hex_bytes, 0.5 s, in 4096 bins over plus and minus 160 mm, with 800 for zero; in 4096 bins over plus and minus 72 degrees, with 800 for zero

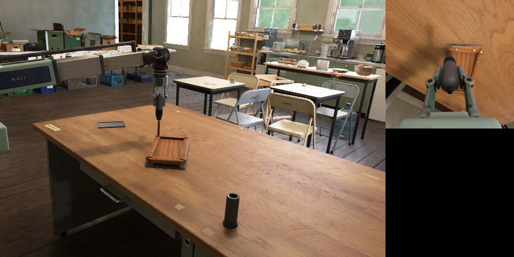R -140 369 1515, 0 100 -1, 100 0 5, 34. Base. Camera 578, 2 31 95, 100 -6 0

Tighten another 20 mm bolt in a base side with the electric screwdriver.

800800800800800800BEF800800800
